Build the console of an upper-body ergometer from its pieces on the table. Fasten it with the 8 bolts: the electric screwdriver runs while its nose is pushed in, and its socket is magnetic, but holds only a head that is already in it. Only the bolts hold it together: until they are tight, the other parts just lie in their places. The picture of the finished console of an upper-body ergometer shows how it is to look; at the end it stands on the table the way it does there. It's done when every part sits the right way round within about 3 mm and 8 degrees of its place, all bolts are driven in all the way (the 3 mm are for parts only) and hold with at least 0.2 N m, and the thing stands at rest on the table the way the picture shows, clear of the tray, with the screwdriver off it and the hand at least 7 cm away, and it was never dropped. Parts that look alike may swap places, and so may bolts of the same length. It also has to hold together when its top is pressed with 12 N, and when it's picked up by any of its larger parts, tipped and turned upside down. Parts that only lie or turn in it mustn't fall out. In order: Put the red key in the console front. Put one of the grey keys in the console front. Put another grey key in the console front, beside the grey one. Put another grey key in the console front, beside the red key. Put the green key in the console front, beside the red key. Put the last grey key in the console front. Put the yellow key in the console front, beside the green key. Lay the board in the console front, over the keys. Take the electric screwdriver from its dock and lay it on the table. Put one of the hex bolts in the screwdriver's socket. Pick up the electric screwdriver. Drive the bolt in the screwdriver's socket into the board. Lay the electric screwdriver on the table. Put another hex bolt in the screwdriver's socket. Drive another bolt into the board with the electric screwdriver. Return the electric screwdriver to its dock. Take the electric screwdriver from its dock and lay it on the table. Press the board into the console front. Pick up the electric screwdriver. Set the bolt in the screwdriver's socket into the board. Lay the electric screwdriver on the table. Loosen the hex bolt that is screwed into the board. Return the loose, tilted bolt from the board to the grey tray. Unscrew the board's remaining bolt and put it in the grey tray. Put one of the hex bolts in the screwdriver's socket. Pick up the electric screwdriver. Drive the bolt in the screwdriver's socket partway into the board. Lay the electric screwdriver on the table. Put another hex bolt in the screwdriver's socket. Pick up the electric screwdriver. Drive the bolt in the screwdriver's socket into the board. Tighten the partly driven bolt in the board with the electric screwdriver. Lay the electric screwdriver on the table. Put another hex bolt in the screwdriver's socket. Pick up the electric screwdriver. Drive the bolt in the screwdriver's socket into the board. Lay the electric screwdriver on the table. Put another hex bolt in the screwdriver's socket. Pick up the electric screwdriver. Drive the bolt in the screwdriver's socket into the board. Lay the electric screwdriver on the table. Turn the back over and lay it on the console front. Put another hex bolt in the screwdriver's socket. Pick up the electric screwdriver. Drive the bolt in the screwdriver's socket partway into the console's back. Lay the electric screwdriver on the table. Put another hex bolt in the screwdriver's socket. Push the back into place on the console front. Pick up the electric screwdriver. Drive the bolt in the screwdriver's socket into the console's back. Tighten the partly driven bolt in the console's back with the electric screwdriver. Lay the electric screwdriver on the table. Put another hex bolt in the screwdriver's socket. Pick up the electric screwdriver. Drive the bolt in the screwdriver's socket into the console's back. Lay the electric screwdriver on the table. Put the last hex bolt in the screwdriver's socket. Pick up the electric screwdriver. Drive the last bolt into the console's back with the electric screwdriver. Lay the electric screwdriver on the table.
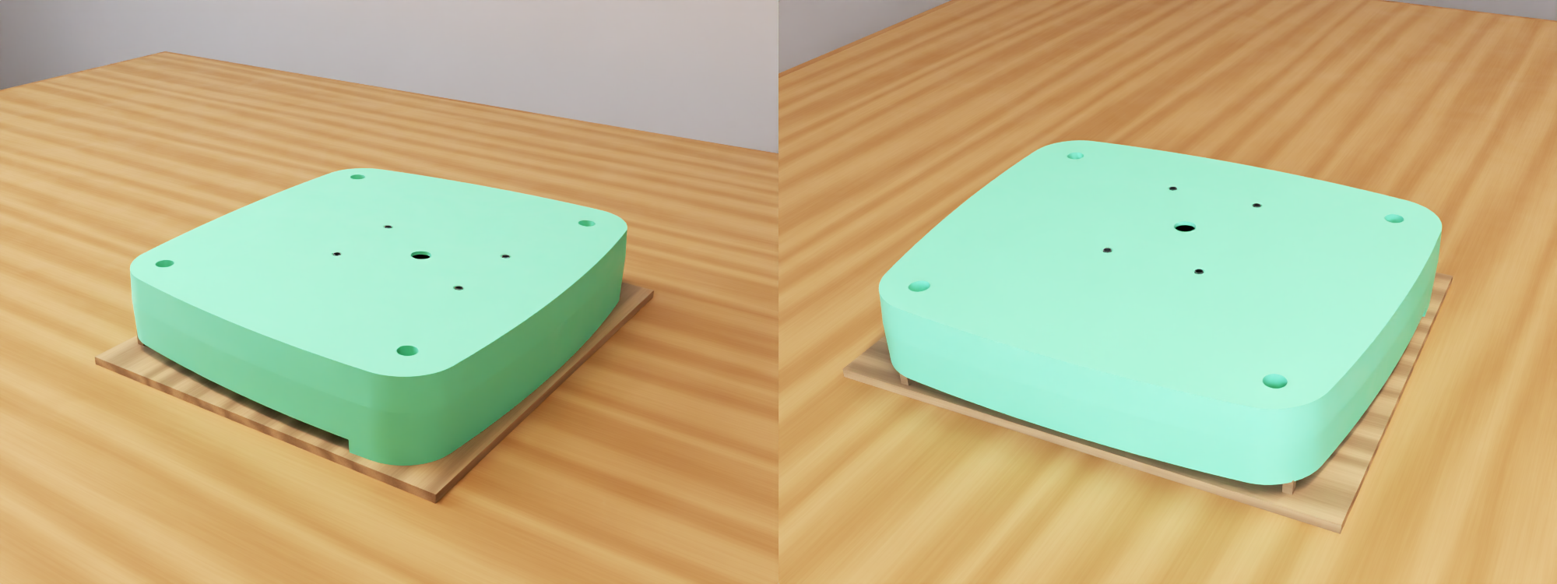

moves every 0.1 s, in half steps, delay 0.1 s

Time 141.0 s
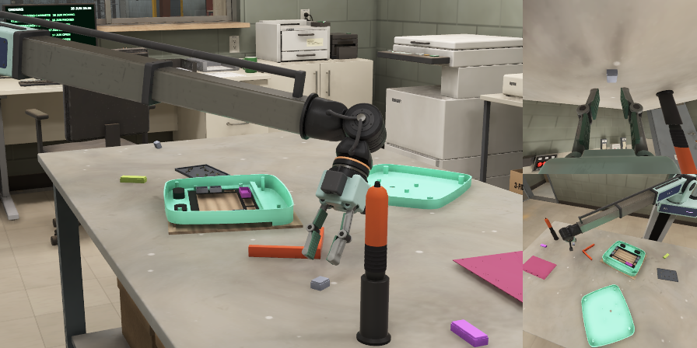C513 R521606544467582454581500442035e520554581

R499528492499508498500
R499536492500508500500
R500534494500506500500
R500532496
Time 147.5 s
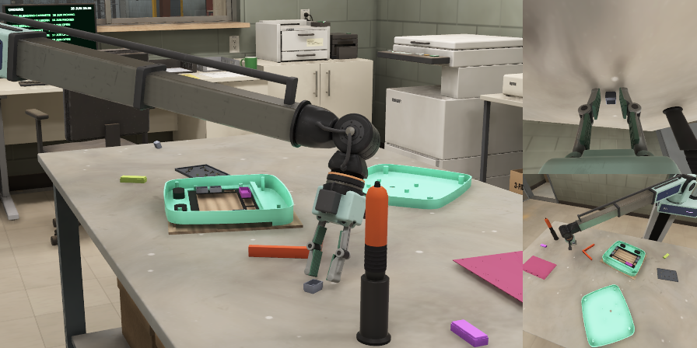C513 R522614544473590465579500438032e515555573

hold
R500500500493500505500
R500500500498500501500
hold
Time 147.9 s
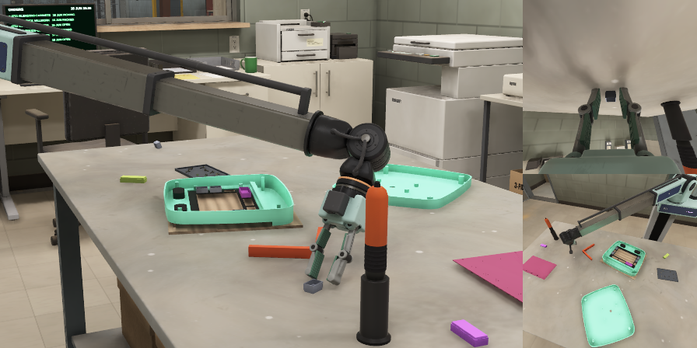C513 R522615544465582455579500438032e522561579

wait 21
R500496500
R500480500
R493468492502500499500
R478464476503500497500
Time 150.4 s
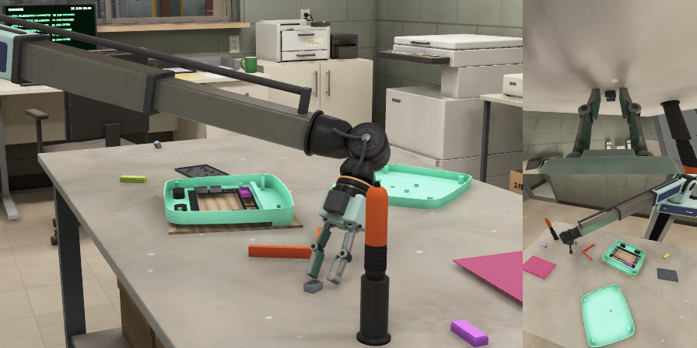C513 R522614544465582455579500438032e522560579

R458468454509500494505
R439476432512500491500
R430486420513500490500
R436504430512500491500
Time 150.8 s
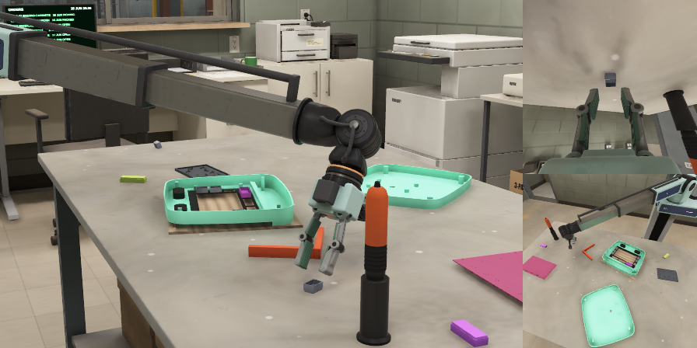C513 R518609539467584458579500438037e515554572

R454516449508500493497
R474526472
R489528487
R496520495500500500507
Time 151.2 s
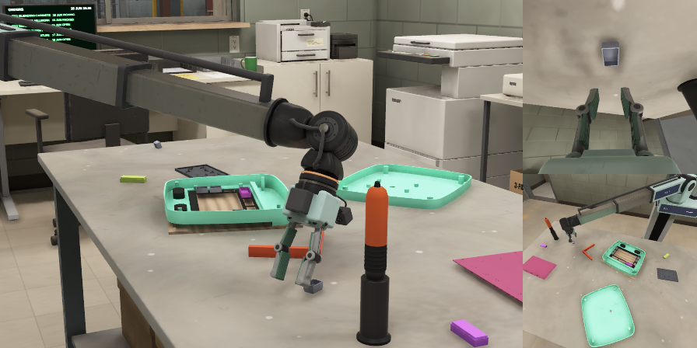C513 R508610528472589464579500438037e504553561

hold
hold
hold
hold
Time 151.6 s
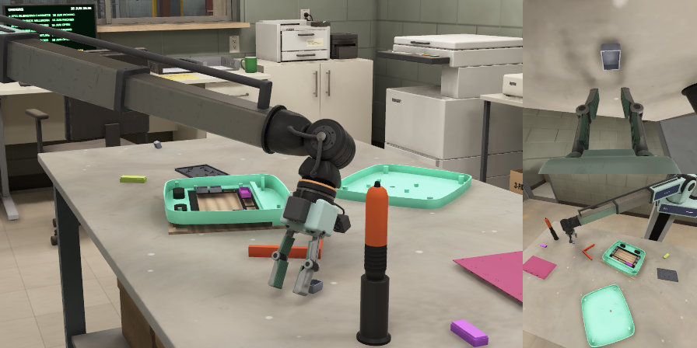C513 R507612527472589464579500438035e504556560

hold
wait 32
R501496502502498499500
R503488501503492501500
R503482503508480505500
